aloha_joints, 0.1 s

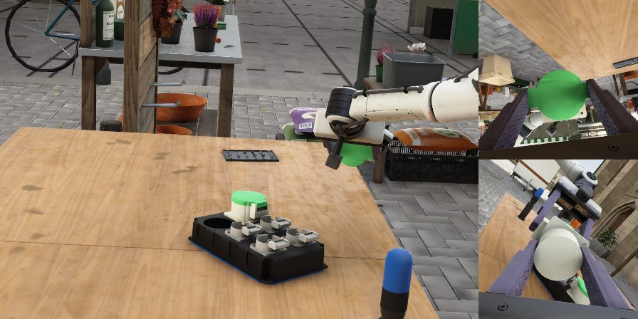R joints 35 28 -59 83 141 -46 50, 439 84 942, 0 100 0, 86 0 50, 60. L joints 61 65 -80 97 137 -55 -85, 437 150 942, 0 -86 -52, 100 0 1, 82. Torso joints 397. Base. Camera 268 1755 1363, 24 -93 -27, -96 -26 6
[1.072, 1.130, -1.390, 1.698, 2.395, -0.956, -1.490, 0.64, 0.605, 0.489, -1.032, 1.452, 2.455, -0.801, 0.869, 0.47, 0.397, 0.000, 0.000, 0.000]

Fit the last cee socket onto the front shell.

[1.072, 1.131, -1.390, 1.701, 2.393, -0.953, -1.487, 0.56, 0.602, 0.490, -1.030, 1.455, 2.457, -0.796, 0.868, 0.61, 0.397, 0.000, 0.000, 0.000]
